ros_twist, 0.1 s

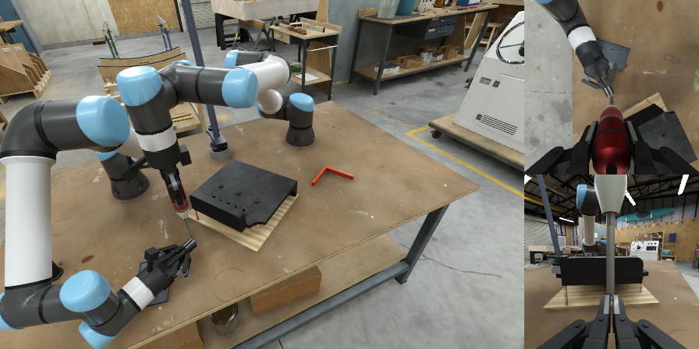R 551 -253 90, -50 87 0, 87 50 0, 2. L 541 -236 290, -1 -1 -100, -100 -7 1, 37. Camera 1076 -218 724, -72 29 -63, 41 91 -5

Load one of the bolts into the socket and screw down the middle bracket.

right_twist: {linear: {x: -0.011, y: -0.005, z: -0.005}, angular: {x: 0.00, y: 0.00, z: 0.00}}
right_gripper: {position: 0.003}
left_twist: {linear: {x: 0.000, y: 0.001, z: 0.000}, angular: {x: 0.00, y: 0.00, z: 0.00}}
left_gripper: {position: 0.027}
